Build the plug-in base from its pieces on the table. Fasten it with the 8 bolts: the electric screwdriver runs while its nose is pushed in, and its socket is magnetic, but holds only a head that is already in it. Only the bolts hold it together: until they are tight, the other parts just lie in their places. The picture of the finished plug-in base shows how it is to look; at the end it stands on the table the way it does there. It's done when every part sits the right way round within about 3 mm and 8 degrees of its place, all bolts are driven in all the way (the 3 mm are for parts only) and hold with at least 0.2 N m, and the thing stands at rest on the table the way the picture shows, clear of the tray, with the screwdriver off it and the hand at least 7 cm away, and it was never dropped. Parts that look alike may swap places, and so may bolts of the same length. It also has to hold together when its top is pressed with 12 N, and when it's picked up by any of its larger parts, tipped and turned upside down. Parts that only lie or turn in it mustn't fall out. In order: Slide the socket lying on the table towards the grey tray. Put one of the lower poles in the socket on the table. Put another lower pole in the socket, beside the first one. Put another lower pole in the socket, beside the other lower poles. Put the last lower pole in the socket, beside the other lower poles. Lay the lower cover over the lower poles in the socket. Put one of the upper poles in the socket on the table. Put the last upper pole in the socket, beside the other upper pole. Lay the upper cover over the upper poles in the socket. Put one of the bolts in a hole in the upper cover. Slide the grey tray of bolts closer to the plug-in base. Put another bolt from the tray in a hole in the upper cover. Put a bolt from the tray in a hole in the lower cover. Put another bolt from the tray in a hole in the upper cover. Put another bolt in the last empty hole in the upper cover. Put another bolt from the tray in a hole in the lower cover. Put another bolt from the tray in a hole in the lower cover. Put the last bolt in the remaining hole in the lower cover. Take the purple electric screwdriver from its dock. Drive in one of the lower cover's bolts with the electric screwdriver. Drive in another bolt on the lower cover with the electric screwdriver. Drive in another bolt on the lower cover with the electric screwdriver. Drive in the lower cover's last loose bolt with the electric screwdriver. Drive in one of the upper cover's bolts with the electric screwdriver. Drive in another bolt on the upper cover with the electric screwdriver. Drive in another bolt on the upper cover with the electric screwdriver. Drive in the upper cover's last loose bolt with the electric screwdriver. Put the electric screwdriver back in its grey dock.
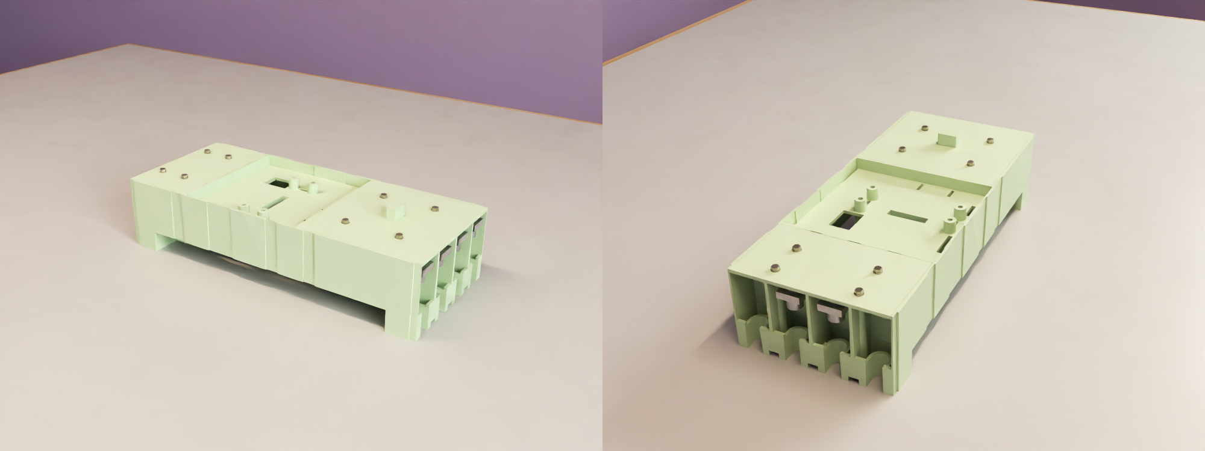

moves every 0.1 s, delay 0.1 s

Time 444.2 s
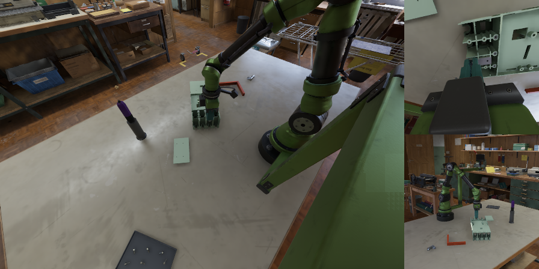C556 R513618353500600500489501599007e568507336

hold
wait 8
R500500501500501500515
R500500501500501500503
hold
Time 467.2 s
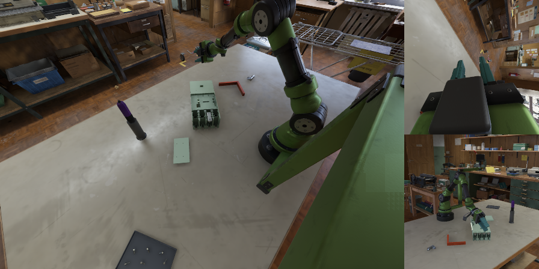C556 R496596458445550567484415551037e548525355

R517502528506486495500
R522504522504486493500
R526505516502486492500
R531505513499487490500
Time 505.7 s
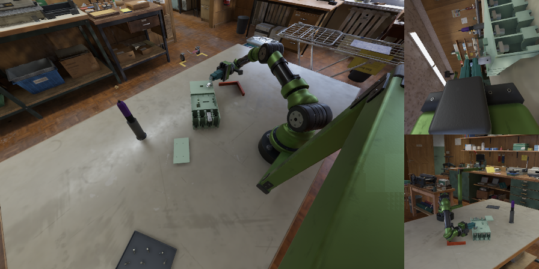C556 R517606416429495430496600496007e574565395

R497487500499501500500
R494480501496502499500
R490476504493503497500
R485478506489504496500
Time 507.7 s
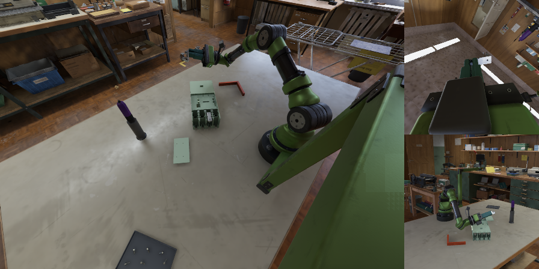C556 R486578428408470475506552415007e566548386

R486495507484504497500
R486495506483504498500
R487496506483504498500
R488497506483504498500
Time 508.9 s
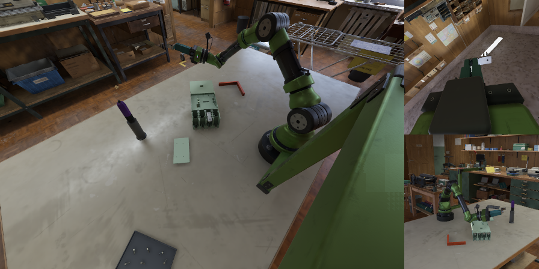C556 R470574435404475515491477403007e560538379

R492500502483504498500
R493502501484504498500
R493502500484505499500
R494502500483505499500
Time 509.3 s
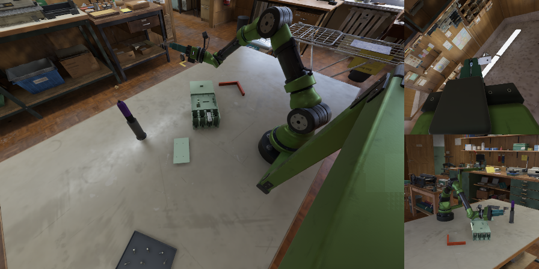C556 R467574436405482526484454413007e559534375

R495502499483505499500
R495503498483505499500
R495503497483505498500
R497504497484505498500
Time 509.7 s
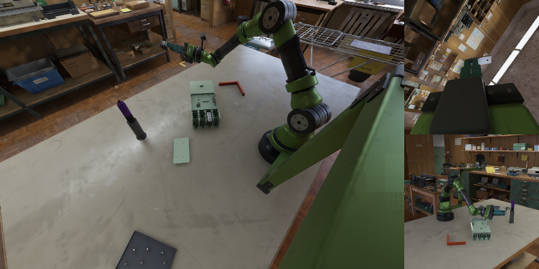C556 R464575436407492537477433429007e559530371

R497504495484506499500
R498504495484506499500
R498505494484506498500
R499505493483506498500
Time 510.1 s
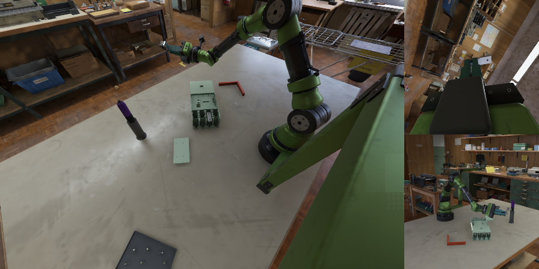C556 R463577434411504545470419450007e558526366

R500505491483506498500
R501505490484506498500
R501506489484506498500
R502506488484507497500
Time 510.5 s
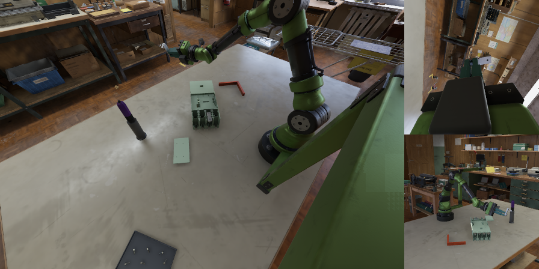C556 R463580430416519550464410475007e559522361

R503506486484507497500
R504506485484508497500
R505506484484508497500
R505505483484507497500
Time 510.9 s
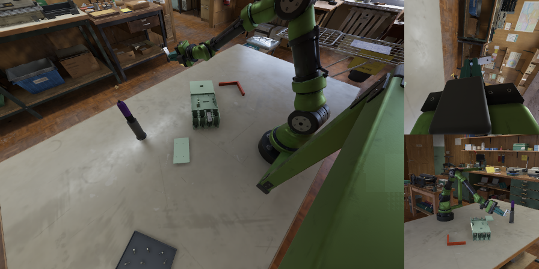C556 R464582424423536553459409502007e559518355

R507505483485508497500
R508507481485508496500
R508508480485508496500
R509508479486508496500
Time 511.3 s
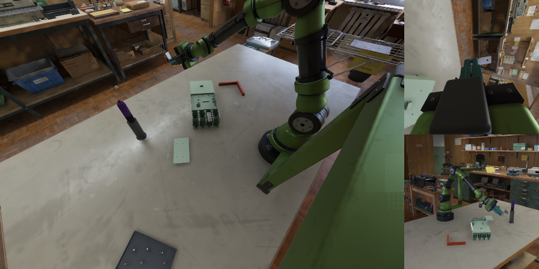C556 R467585416431552551456414528007e559514347

R510508478486508495500
R510507477486509495500
R512507476486509495500
R514507474486509495500
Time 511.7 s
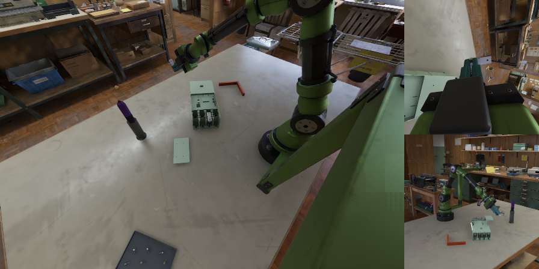C556 R472589407442567546456426551007e558511339

R515508473486509494500
R515507472487510493500e500497482
R515507471487510493500
R517508469487510493500
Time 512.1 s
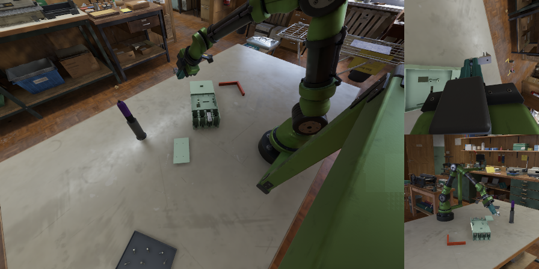C556 R478592395454580538459443571007e559509331

R519509469487510493500
R519510469488510493500
R519510469488510492500
R520509468488510491500
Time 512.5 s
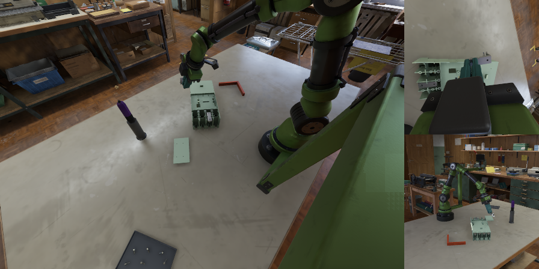C556 R486596381468591528467462586007e561508326

R521508467488510491500
R522509466488510491500
R522510466489510491500
R523510466490510490500
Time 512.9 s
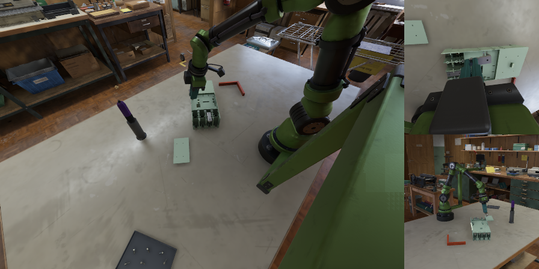C556 R495600367484598514477482596007e564507324

R521512470491509491500
R516515476493507493500
R510515484495504495500
R504512493
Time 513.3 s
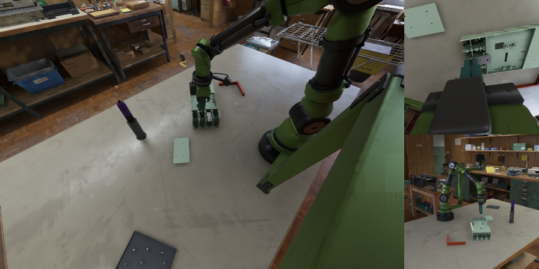C556 R504605354498600502489497599007e564507323

R501507499499501500500
hold
R500500500500500500500
hold
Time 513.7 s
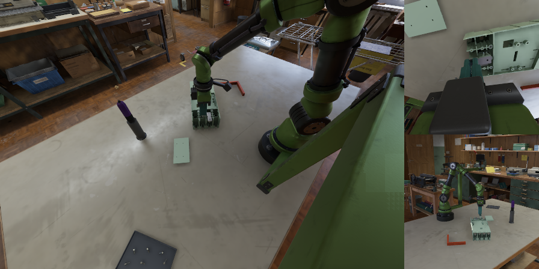C556 R505609352500600500491500600007e563507323

R500500500
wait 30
R500501500
R500504500
R500506500500499500500
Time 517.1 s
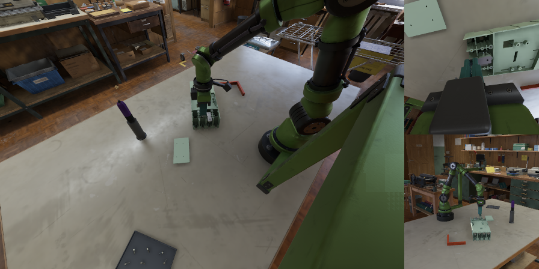C556 R505609352500600500491500600007e563507323

R499505500
R499505500
R500505500e495502497
R500506500
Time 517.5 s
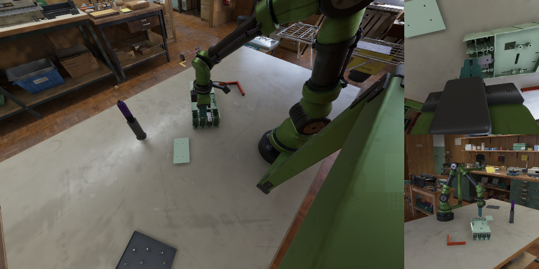C556 R505612352500600500490500600007e561508323

R500506500
R500505500
R499505500
R499505500
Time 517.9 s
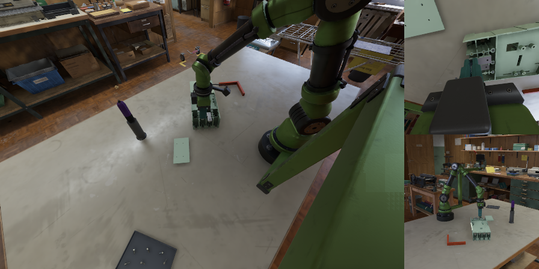C556 R505614352500600500490500600007e559509323

R500504500
R501503500
R500503500
hold
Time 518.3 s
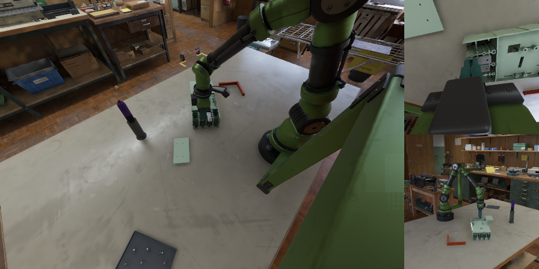C556 R505616352500600500490500600007e558509323

R500502500
R500502500500499500500
R500500500500500500500
R500501500500500500500
hold
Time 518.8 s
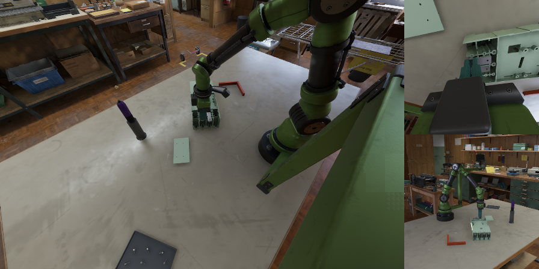C556 R505616352500600500490500599007e558509323

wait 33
R501501500
hold
R501501499
R501502499
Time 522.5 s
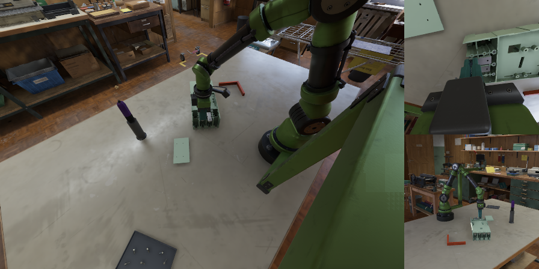C556 R505616352500600500490500599007e558509323

R501502500500499500500
R500501501
R499500500
hold
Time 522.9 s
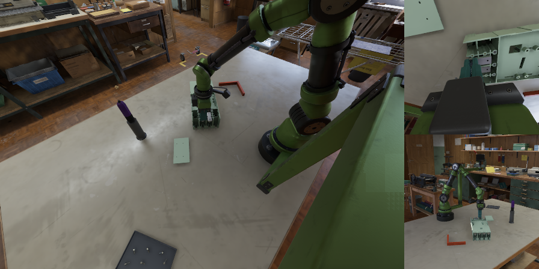C556 R505617352500600500489500599007e558509323

hold
R500499499
R500499499500501500500
hold
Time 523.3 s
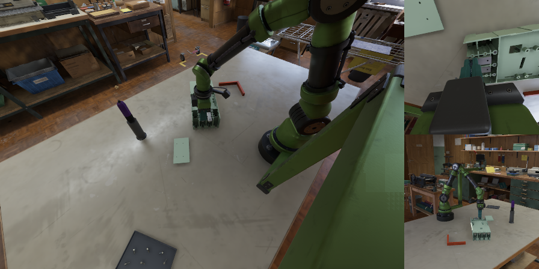C556 R505617351500600500489500599007e558509323

R500500500
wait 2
R500500500500499500500
hold
R499499499500499500500
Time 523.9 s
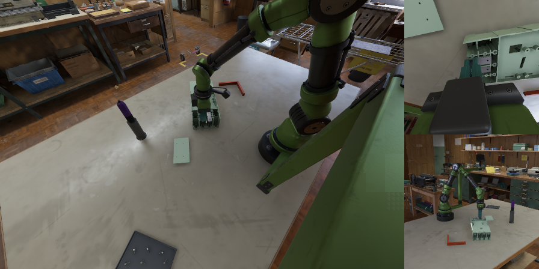C556 R505617351500600500489500599007e558509323

hold
R500500499
hold
R500502500500501500500
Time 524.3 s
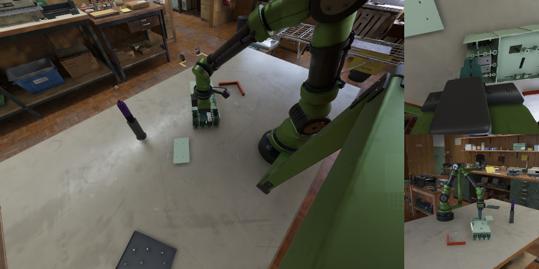C556 R505617351500600500488500599007e558509323

R500504500
R500505500
R500504500
R500500500
hold
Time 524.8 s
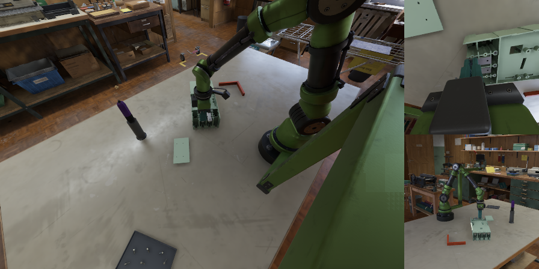C556 R505617352500600500489500599007e557509323

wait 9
R500500500500500500514
R500500500500500500503
R500499500
R500496500
R500491500
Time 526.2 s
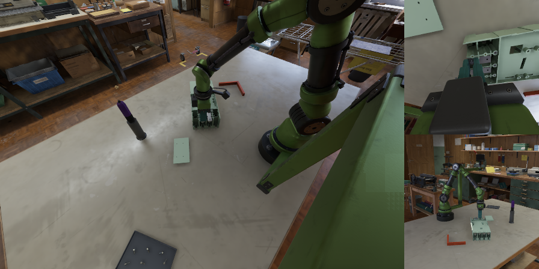C556 R505617352500600500489500599010e557509323

R500484499
R500482499
R500485499
R500490500
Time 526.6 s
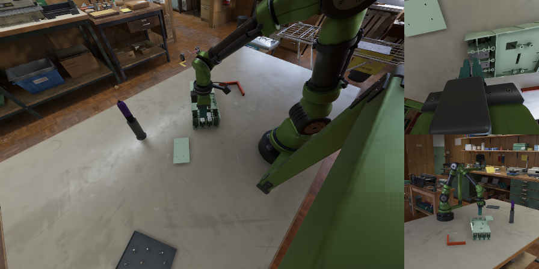C556 R505611351500600500489500599010e561508322

hold
hold
R500500500
hold
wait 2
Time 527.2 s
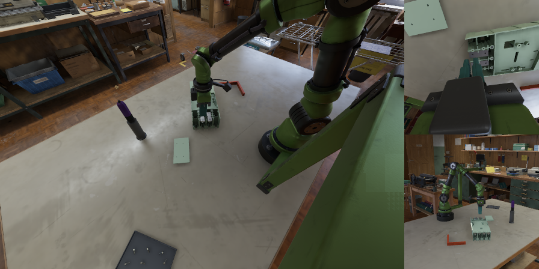C556 R505609351500600500489500599010e562507322

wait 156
R500499500500500500506
R499497500500501500500
R498494499500503500528
R498491498500504500500
R498488497500505500540
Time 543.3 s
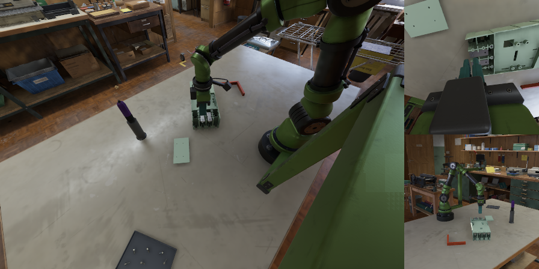C556 R505607351500600500492500600013e563507322

R497486496500506500540
R496486496500506500540
R496486496500507500533
R495484495500509500500
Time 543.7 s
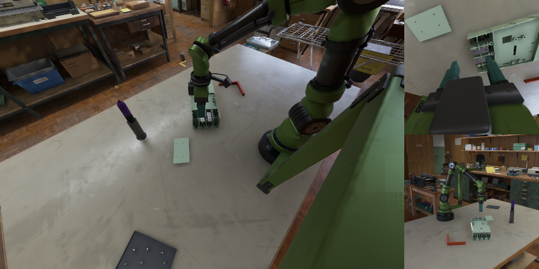C556 R503601349500600500501500600071e565506322

R493481493500512500500
R491480491500514500500
R491481489500515500500
R491483489500516500500
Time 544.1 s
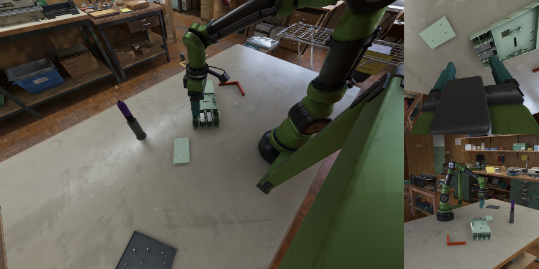C556 R500593346500600500520500598082e567506321

R491485490500516500500
R491488490500516500500
R491491489500516500500
R491494489500516500500
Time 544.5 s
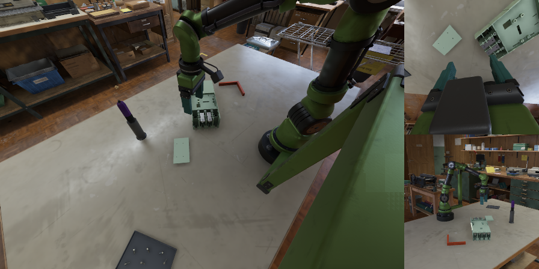C556 R496586341500600500544500590082e567506319

R491497488500516500500
R491500488499516500500e495501502
R491503488499516501500
R491506490500517500500
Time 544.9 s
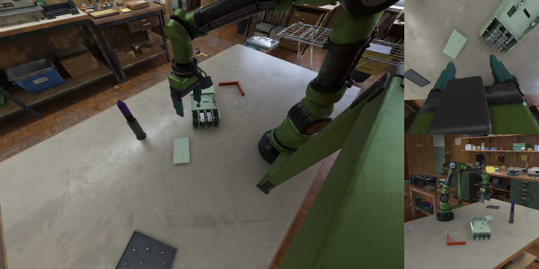C556 R492586336500600500564500577082e565506319

R491509488500516500500
R492512488500516500500e492503500
R493515488500516500500
R493517489500516501500
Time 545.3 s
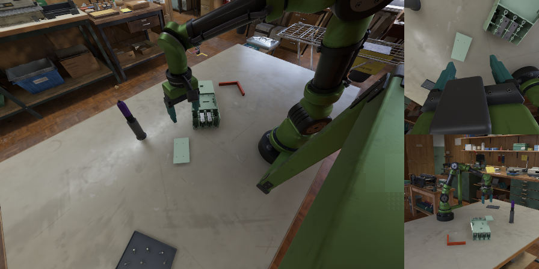C556 R489590331500600500581500558082e561508318

R493520488500516501500
R492524488500516500500e487506499
R492526487500516500500
R492530487500517500500
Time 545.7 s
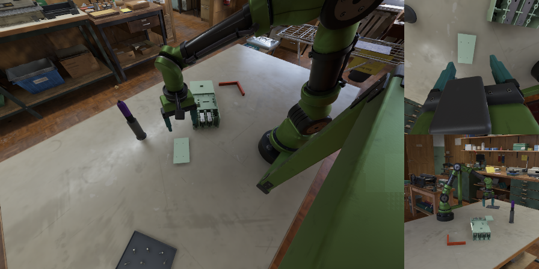C556 R485600326500600500593500537082e556510317

R492535486500517500500e481510497
R493537488500514500500
R495535491500511500500
R497529494500507501500
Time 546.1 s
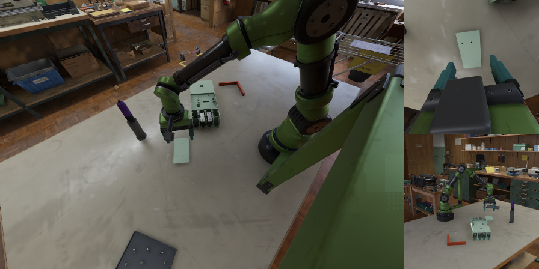C556 R482615320501600500599499514082e548514315

R499519497
R499509499
R499503500
hold
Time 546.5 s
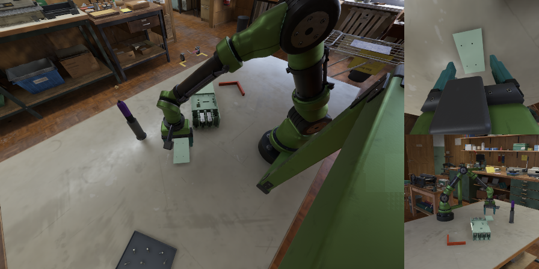C556 R481622319500600500600500510082e543518314

hold
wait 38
R501503500
R501507500
R500512500
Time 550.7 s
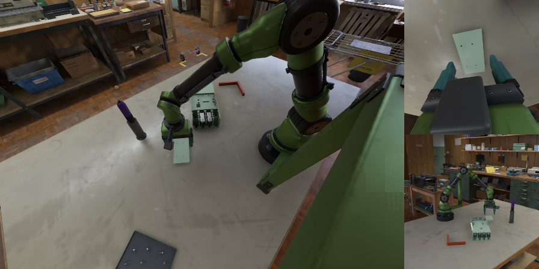C556 R482623319500600500599500510082e543518314

R500515500
R500516500
R500515500
R500512500
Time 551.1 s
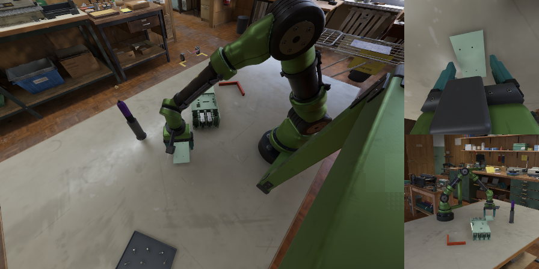C556 R482629319500600500600500510082e540520314

R500508501
R500505501
hold
R501501500
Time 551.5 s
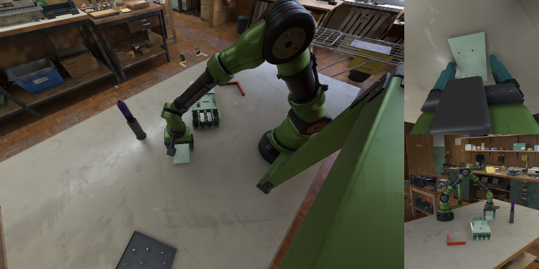C556 R481633319500600500599500510082e538522314

R501500500500500500460
R500500500500500500460
R500500500500500500460
hold
R500500500500500500460
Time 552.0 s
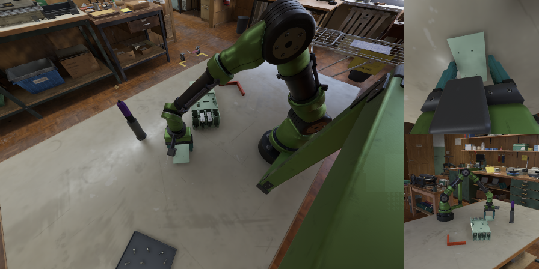C556 R482633319500600500599500510069e538522314

R500500500500500500490
R500500500500500500490
R500500500500500500490
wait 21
R500499500
R500495500
R500490500
R501482502500498500500
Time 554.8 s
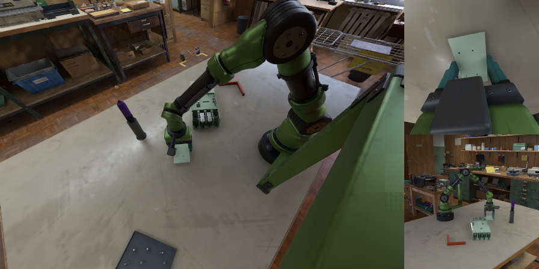C556 R482632319500600500600500510068e539521314

R502475505500495500500
R504471511500491500500
R507470515500486500500
R509472517500483500500
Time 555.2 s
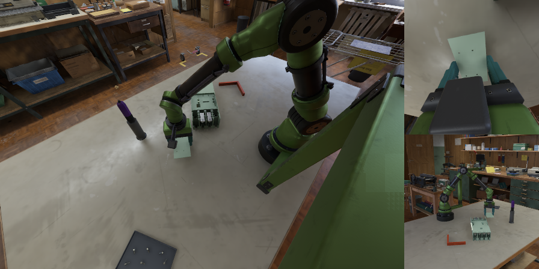C556 R483622322499600500598501518068e544517316

R509475518500482500500
R509478517500482500500
R510479516500482500500
R511482516500482501500
